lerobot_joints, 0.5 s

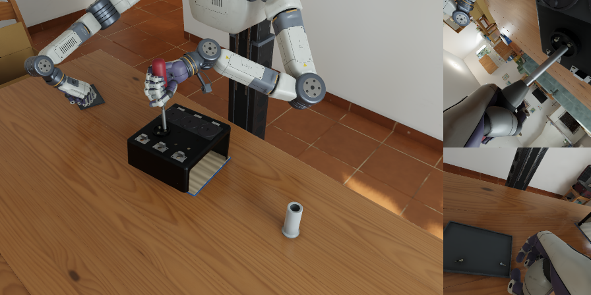R joints 61 22 -62 39 80 -107 -126, 561 -261 787, -4 -18 -98, -81 58 -7, 4, tips 17 33 107, 18 60 108, 7 43 74, -10 40 66, -21 39 60. L joints 22 43 -34 128 -7 -57 -44, 589 226 1042, 86 50 -6, -48 85 20, 0, tips 37 -62 103, 20 -35 73, 6 -35 73, -9 -28 70, -20 -27 69. Torso joints 704. Base. Camera 1078 919 1611, -55 -50 -66, -67 74 0
{"right_j1.pos": 60.6, "right_j2.pos": 21.5, "right_j3.pos": -61.7, "right_j4.pos": 39.5, "right_j5.pos": 80.1, "right_j6.pos": -107.0, "right_j7.pos": -125.7, "right_grip.pos": 4, "right_thumb_x.pos": 17.0, "right_thumb_y.pos": 33.1, "right_thumb_z.pos": 106.9, "right_index_x.pos": 18.0, "right_index_y.pos": 60.3, "right_index_z.pos": 108.0, "right_middle_x.pos": 6.5, "right_middle_y.pos": 43.4, "right_middle_z.pos": 74.2, "right_ring_x.pos": -9.9, "right_ring_y.pos": 40.3, "right_ring_z.pos": 66.1, "right_little_x.pos": -21.2, "right_little_y.pos": 39.0, "right_little_z.pos": 59.9, "left_j1.pos": 22.3, "left_j2.pos": 42.6, "left_j3.pos": -33.6, "left_j4.pos": 128.3, "left_j5.pos": -7.0, "left_j6.pos": -56.5, "left_j7.pos": -43.6, "left_grip.pos": 0, "left_thumb_x.pos": 36.5, "left_thumb_y.pos": -62.5, "left_thumb_z.pos": 103.3, "left_index_x.pos": 19.7, "left_index_y.pos": -34.5, "left_index_z.pos": 72.7, "left_middle_x.pos": 5.6, "left_middle_y.pos": -34.7, "left_middle_z.pos": 73.5, "left_ring_x.pos": -8.7, "left_ring_y.pos": -28.3, "left_ring_z.pos": 69.6, "left_little_x.pos": -20.5, "left_little_y.pos": -27.4, "left_little_z.pos": 68.8, "t1.pos": 704.0, "forward.pos": 0.0, "left.pos": 0.0, "turn_left.pos": 0.0}

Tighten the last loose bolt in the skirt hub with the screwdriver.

{"right_j1.pos": 60.5, "right_j2.pos": 21.6, "right_j3.pos": -61.7, "right_j4.pos": 39.6, "right_j5.pos": 80.1, "right_j6.pos": -106.9, "right_j7.pos": -125.7, "right_grip.pos": 4, "right_thumb_x.pos": 17.0, "right_thumb_y.pos": 33.2, "right_thumb_z.pos": 106.9, "right_index_x.pos": 17.7, "right_index_y.pos": 60.2, "right_index_z.pos": 107.9, "right_middle_x.pos": 6.5, "right_middle_y.pos": 43.5, "right_middle_z.pos": 74.4, "right_ring_x.pos": -9.9, "right_ring_y.pos": 39.7, "right_ring_z.pos": 65.8, "right_little_x.pos": -21.1, "right_little_y.pos": 39.0, "right_little_z.pos": 60.0, "left_j1.pos": 23.4, "left_j2.pos": 42.1, "left_j3.pos": -33.9, "left_j4.pos": 128.8, "left_j5.pos": -6.1, "left_j6.pos": -58.1, "left_j7.pos": -44.1, "left_grip.pos": 0, "left_thumb_x.pos": 33.3, "left_thumb_y.pos": -73.8, "left_thumb_z.pos": 96.4, "left_index_x.pos": 20.7, "left_index_y.pos": -43.5, "left_index_z.pos": 54.7, "left_middle_x.pos": 6.2, "left_middle_y.pos": -42.7, "left_middle_z.pos": 50.6, "left_ring_x.pos": -9.9, "left_ring_y.pos": -42.3, "left_ring_z.pos": 48.7, "left_little_x.pos": -22.8, "left_little_y.pos": -41.3, "left_little_z.pos": 47.8, "t1.pos": 704.2, "forward.pos": 0.0, "left.pos": 0.2, "turn_left.pos": 0.0}
